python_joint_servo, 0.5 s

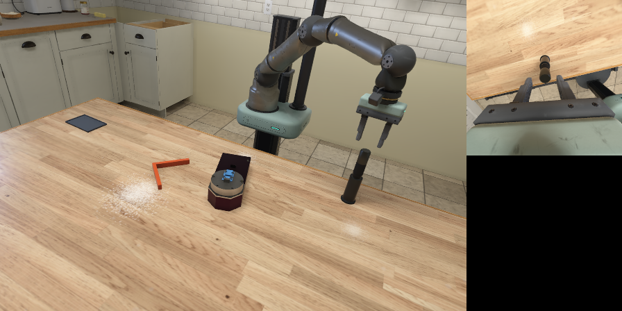R joints -48 45 3 51 -2 84 60, 472 499 236, 0 1 -100, -17 -99 -1, 50. Torso joints 431. Base. Camera 1331 471 617, -77 -36 -53, -47 88 8
arm.servo_j([-0.830, 0.790, 0.056, 0.894, -0.033, 1.458, 1.042])
arm.gripper.move(0.050)
torso.move(0.431)
base.move(0.000, 0.000, 0.000)

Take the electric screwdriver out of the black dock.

arm.servo_j([-0.837, 0.783, 0.056, 0.951, -0.033, 1.409, 1.051])
